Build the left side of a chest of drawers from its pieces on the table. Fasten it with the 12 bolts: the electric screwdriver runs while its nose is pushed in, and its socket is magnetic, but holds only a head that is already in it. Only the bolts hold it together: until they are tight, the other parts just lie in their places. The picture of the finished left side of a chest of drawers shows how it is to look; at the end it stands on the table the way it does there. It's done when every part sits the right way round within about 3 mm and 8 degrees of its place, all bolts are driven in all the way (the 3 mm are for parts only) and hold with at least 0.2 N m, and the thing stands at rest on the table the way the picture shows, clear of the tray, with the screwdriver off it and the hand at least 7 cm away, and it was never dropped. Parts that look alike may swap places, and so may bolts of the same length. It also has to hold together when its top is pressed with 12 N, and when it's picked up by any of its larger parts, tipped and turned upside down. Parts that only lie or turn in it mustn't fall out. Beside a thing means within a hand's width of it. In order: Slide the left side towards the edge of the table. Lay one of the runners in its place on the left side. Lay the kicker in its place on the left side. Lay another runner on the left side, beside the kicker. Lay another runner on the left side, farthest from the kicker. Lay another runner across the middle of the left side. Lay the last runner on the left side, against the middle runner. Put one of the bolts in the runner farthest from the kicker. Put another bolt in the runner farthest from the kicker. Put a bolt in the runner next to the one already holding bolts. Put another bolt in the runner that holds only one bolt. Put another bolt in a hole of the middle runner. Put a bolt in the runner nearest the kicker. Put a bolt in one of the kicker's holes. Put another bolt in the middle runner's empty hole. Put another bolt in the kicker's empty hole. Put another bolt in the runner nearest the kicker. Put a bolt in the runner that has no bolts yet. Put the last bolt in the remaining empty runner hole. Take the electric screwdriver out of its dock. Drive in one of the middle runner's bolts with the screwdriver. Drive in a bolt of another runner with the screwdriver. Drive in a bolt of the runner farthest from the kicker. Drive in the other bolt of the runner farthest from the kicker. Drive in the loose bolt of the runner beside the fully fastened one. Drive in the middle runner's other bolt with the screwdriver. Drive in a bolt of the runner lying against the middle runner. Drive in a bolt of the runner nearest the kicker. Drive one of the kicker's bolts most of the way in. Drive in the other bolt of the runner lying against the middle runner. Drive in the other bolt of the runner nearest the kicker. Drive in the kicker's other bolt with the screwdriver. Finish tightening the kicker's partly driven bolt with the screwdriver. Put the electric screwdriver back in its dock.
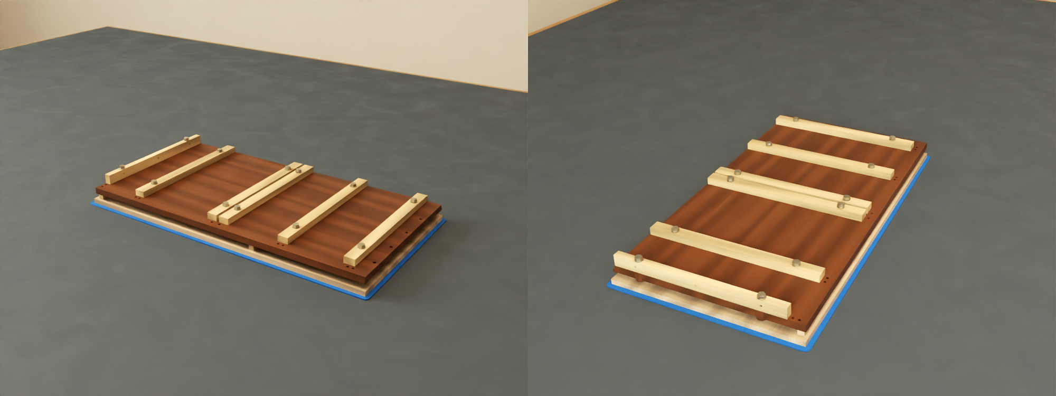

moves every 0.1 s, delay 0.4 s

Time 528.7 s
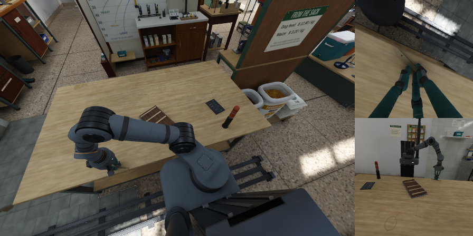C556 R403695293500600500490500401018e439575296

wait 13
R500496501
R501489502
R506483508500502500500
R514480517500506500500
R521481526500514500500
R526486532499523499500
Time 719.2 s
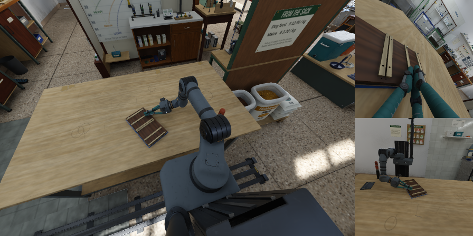C556 R436686388406529483471404495004e513610380

hold
hold
hold
hold
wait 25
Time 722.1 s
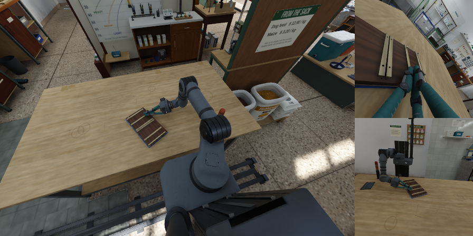C556 R436686388406529483471404495004e513610380

hold
hold
hold
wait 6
R500500500
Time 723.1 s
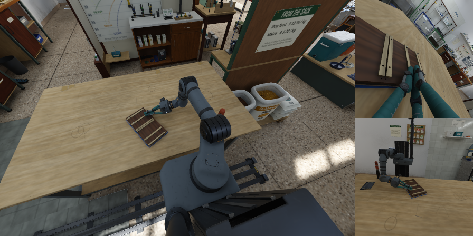C556 R436686388406529483471404495004e513610380

R500499500500500500514
R499499500500500500503
R499499500500500500507
hold
R500499500
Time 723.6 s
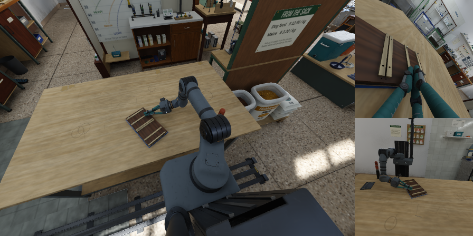C556 R436686387406529483471404495004e513610380

hold
hold
hold
R500499500
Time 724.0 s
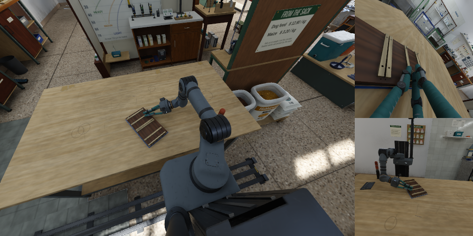C556 R436686387406529483471404495013e513609380

R500498500
R501497500
R505496501
R509493502500500500503
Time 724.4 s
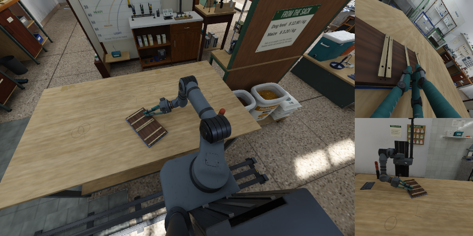C556 R436686387406529483471404495013e513609380

R510488502
R512484501499500498500
R522485502497501494496
R534487504493503488500
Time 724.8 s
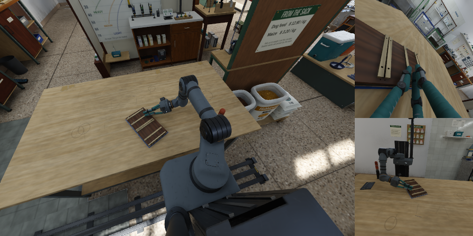C556 R438684388406529483471404495013e515607380

R544491505488507480500
R548495504485510474500
R549498504483513471500
R549500505482517470500
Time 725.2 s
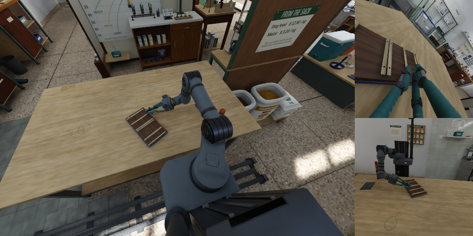C556 R446678388408535484465406498015e521595379

R550501507482521470500
R550501507483524471500
R550501507485526474500
R550502507486529475500
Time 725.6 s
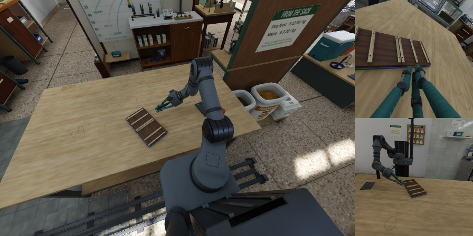C556 R468676391427567488433432531012e528574373

R550503506487531477500
R547503506489533479500
R547503506491535480500
R547503506493536482500
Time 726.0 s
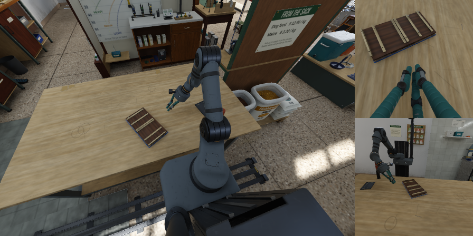C556 R488676393450586493432466565012e529562366

R547503505494537484500
R546503505495537485500
R545502506497539487500
R544502506498539489500
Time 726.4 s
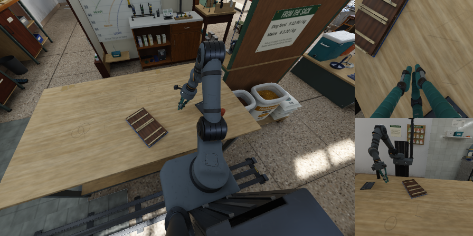C556 R511677396476597498474495596012e530558362

R545503504499539490500
R545503505500539491500
R545504505501540493500
R546504505502539494500
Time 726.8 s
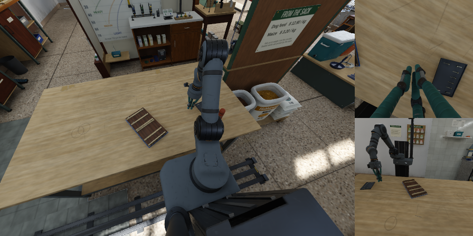C556 R528678397491600501523501597012e533557361

R544504506502534496500
R539505506502526497500
R530507504501515498500
R520507502
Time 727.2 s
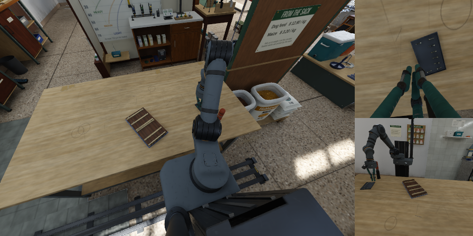C556 R547679399502600503572497569012e539559362

R510504501
R503501501
hold
hold
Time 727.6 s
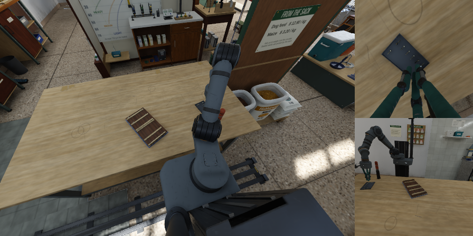C556 R562682401506600503590493543012e546562364

hold
hold
hold
hold
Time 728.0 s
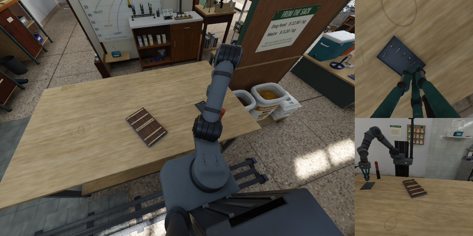C556 R563682401507600503590493543012e546562364

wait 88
R500503501500499500500
R501507503501498500500
R502512504501497500500
R502516504500496500500
R501516504
R501513502
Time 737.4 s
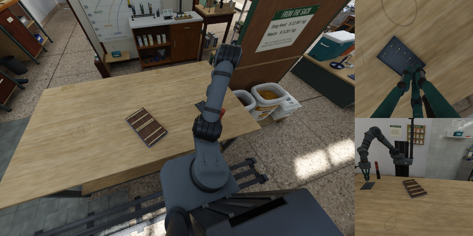C556 R563683402507600503590492544012e547563365

R501507500
hold
hold
hold
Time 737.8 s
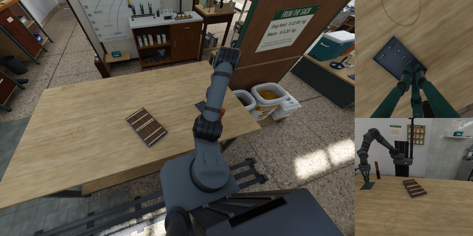C556 R564690403507600504588493547012e548568368

hold
hold
hold
hold
R500501500
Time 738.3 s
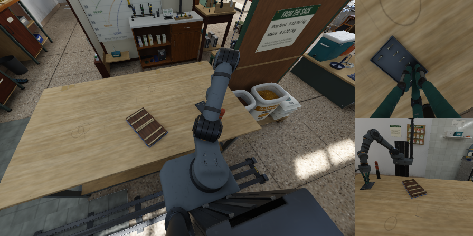C556 R564690403507600504588492547012e548568368

R500502500
R499504500
hold
R499501500
R498500500
R496500499
R497500499
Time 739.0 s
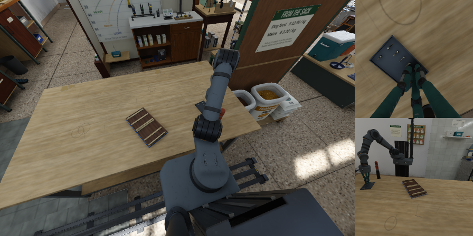C556 R564691403507600504588492547012e548569369

R499500499
R501501500
R501503500
R501503500
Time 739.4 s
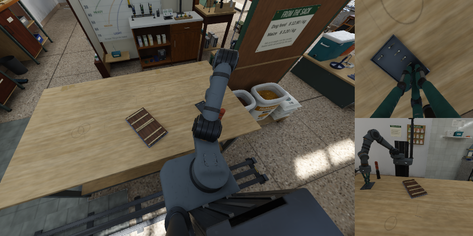C556 R563691403507600504588492547012e548569369

R501503500
R500500500
hold
hold
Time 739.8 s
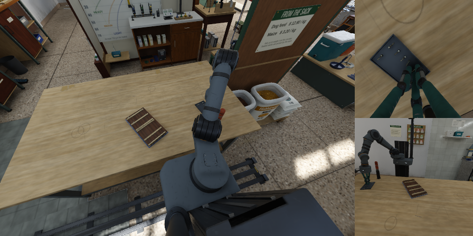C556 R563692403507600504588492547012e548569369

hold
hold
hold
hold
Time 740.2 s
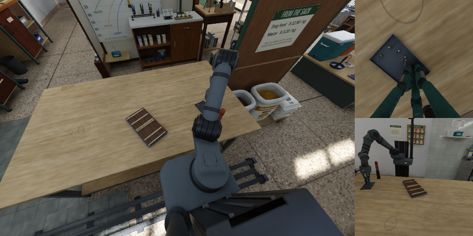C556 R563692403507600504588492547012e548569369

hold
hold
hold
R500500500500500500488
R501500500
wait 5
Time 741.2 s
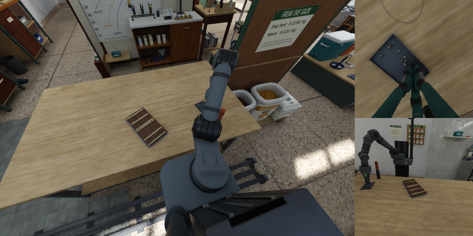C556 R563692403507600504588492547006e548569369

hold
hold
hold
hold
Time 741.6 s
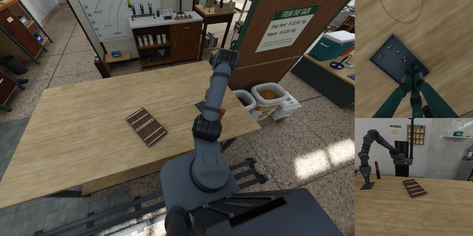C556 R563692403507600504588492547005e548569369

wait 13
R499498500
R497491500
R493483499500498500500
R482478497499493500500
R471478495498485501500
R463484493498473502500
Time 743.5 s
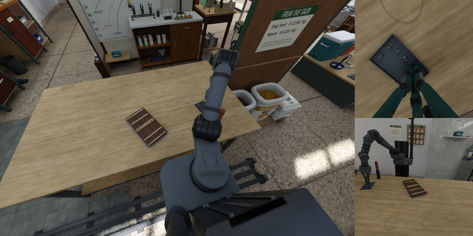C556 R563691403507600504588492547004e547568368

R459490491497465503500
R459493492498461505500
R460493493498460507500
R461494493499461508500
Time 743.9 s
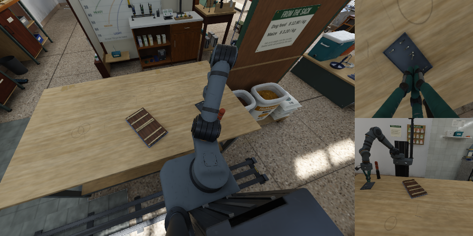C556 R554683401505600504579493561004e540561364

R460495492500461510500
R459496492502462512500
R459497491503462513500
R459497491504462515500
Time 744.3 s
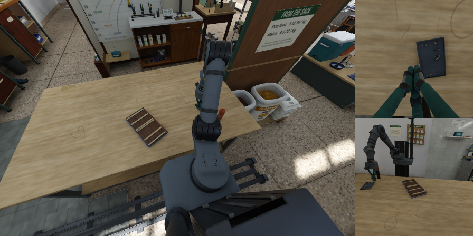C556 R536679398497600502533499594004e534557362

R457497492506463517500
R456497493507465519500
R456497493509466520500
R455498493511468522500
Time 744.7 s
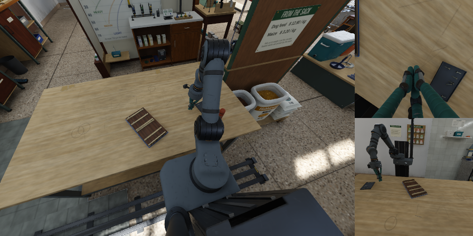C556 R519677394481598499477497597004e532557361

R455499492513470524500
R455499492514472527500
R455498492515475528500
R455498493516478530500
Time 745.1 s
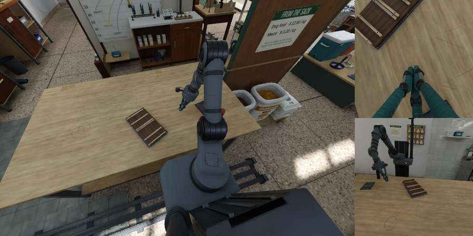C556 R500676391458591494435475572004e532560364

R455499493518481531500
R453500492518484533500
R454502492517488531500
R457507492513492525500
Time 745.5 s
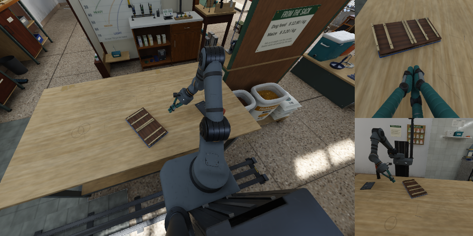C556 R480676387431571488430438534004e533571373

R464511494509496517500
R478515496505499509500
R490516499
R497510500
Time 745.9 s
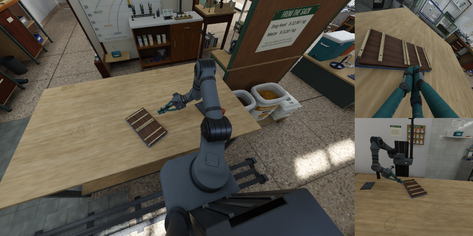C556 R458677382408536483464407499004e528593381

hold
hold
hold
hold
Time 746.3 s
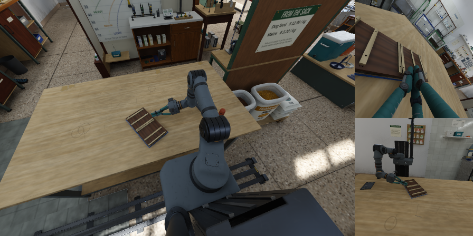C556 R452682381406529483472404494004e524603383

hold
hold
hold
hold
hold
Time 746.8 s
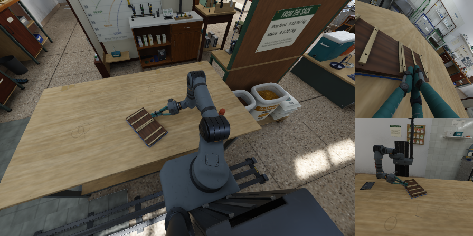C556 R452682381406529483471404494004e523603383

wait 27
R499500499
R498501498
R496502495e497501496
R494502493
R493502491
R492503490
R494505491
R497505494
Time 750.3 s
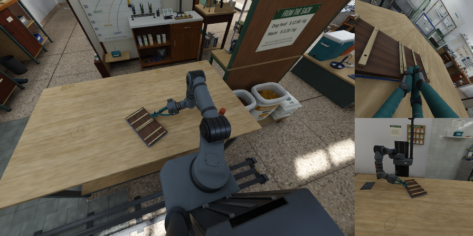C556 R450680379406529484471404494004e522600382

R499504497
hold
hold
R500500500
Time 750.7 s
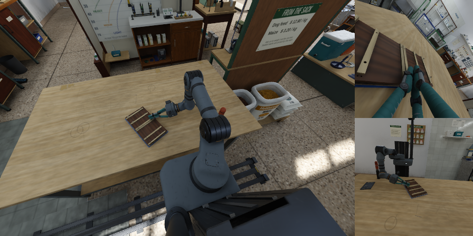C556 R448682376406529483471404494004e519602381

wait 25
R499499500
hold
hold
hold
hold
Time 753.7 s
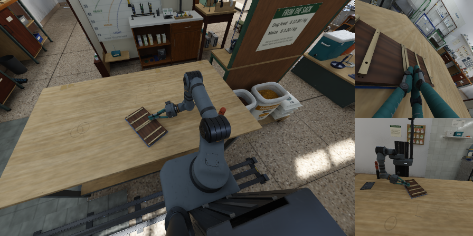C556 R447682376406529483471404494004e519602381

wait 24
R501500499
hold
hold
hold
hold
hold
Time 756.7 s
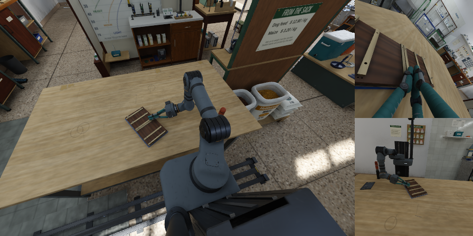C556 R447682376406529483471404494004e519602381

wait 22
R500502500
R500504500
R500505500
R500504500
hold
R500501500
